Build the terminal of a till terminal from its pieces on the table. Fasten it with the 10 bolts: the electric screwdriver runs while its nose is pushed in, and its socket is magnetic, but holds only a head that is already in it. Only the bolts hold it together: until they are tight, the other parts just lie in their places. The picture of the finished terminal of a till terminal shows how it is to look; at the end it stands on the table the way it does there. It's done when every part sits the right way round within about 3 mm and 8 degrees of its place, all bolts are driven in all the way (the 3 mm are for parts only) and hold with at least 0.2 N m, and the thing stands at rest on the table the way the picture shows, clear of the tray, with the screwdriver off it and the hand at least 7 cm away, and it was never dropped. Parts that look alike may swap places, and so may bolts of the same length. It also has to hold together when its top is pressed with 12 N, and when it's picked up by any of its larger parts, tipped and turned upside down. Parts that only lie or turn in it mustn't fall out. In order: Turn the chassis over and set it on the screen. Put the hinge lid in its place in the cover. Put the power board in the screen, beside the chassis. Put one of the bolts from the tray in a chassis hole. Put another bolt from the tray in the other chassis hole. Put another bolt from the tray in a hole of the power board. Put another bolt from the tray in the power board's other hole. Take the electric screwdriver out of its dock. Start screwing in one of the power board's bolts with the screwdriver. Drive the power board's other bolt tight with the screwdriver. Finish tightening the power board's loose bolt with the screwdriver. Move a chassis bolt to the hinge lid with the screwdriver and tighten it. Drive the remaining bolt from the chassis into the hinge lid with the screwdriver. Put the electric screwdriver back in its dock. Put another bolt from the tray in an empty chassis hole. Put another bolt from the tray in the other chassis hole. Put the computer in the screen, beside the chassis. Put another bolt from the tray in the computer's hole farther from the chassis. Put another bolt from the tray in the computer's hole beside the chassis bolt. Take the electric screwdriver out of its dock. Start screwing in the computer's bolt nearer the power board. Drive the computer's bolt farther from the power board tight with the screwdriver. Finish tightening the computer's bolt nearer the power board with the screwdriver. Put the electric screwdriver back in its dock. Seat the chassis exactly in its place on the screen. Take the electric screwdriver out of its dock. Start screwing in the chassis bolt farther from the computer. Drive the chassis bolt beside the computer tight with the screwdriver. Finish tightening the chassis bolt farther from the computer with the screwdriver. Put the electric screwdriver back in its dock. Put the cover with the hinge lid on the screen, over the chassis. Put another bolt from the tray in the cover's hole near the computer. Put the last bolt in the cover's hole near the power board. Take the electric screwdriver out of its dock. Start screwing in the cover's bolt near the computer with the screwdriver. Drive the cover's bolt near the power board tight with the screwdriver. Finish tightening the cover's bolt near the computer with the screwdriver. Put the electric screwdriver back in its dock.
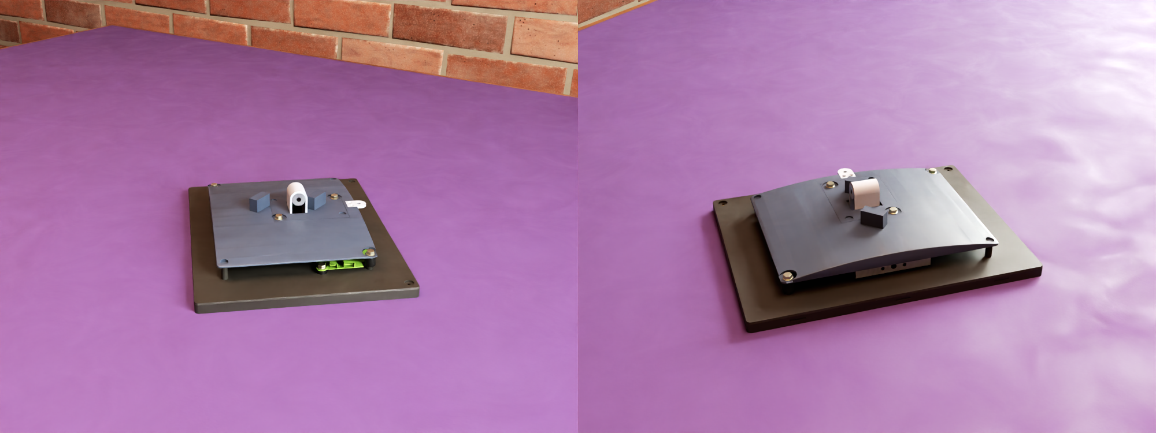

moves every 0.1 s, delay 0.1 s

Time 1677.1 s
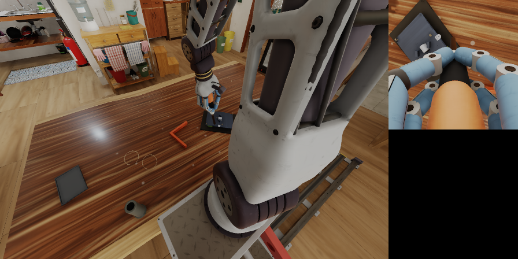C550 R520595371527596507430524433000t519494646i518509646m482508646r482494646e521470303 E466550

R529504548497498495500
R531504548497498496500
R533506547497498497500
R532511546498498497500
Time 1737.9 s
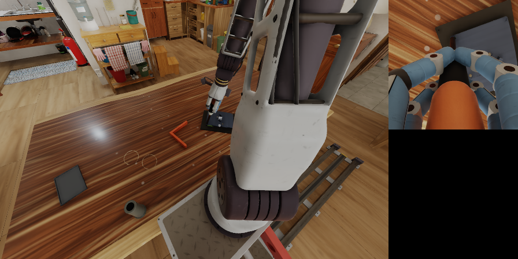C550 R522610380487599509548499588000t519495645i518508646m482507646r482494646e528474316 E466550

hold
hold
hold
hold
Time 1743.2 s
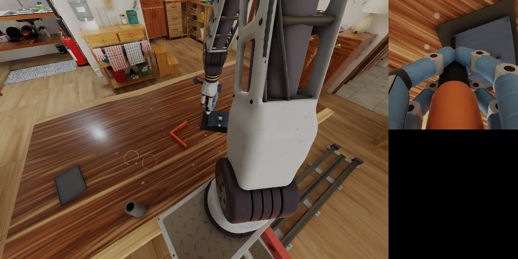C550 R517610383501600501548499588000t520495645i518508646m482507646r482494646e523476321 E466550

hold
hold
hold
hold
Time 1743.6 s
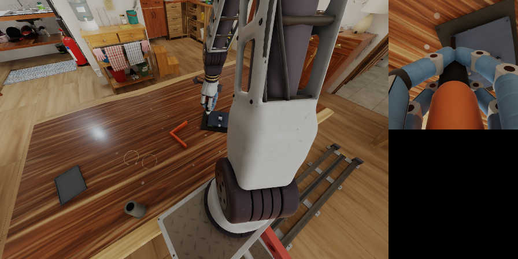C550 R517610383501600501548499588000t520495645i518508646m482507646r482494646e523476321 E466550

hold
hold
hold
hold
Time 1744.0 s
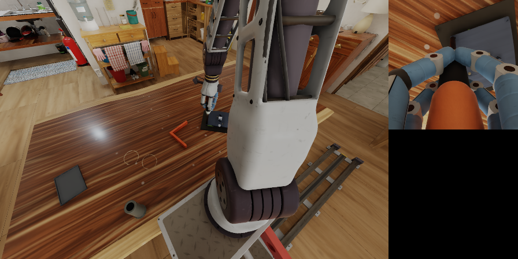C550 R517610383501600501548499588000t520495645i518508646m482507646r482494646e523476321 E466550

hold
hold
hold
R500501500
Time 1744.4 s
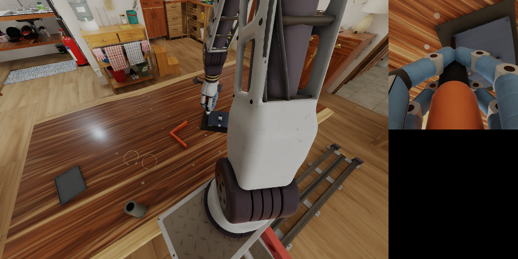C550 R517610383501600501548499588000t520495645i518508646m482507646r482494646e523476321 E466550

R500503500
R500503499
R500503499
hold
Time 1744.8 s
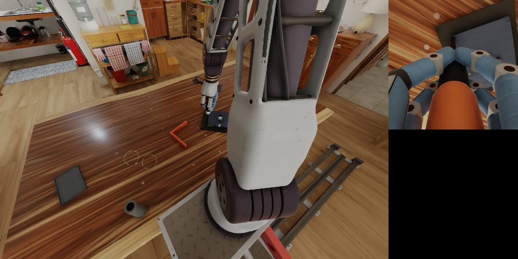C550 R517610383501600501548499588000t520496645i518508646m482507646r482494646e523476321 E466550

hold
hold
hold
hold
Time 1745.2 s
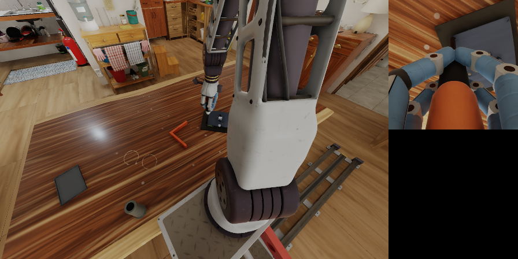C550 R517610383501600501548499588000t520496645i518508646m482507646r482494646e523477321 E466550

hold
hold
hold
R500503500
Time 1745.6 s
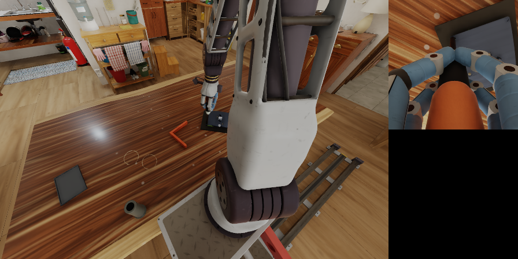C550 R517610383501600501548499588000t520496645i518508646m482507646r482494646e523477321 E466550

hold
hold
hold
hold
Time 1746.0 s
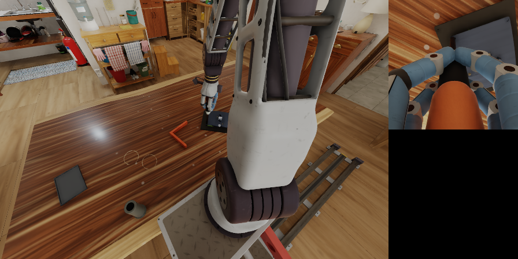C550 R517610383501600501548499588000t520496645i518508646m482507646r482494646e523477321 E466550

hold
hold
hold
hold
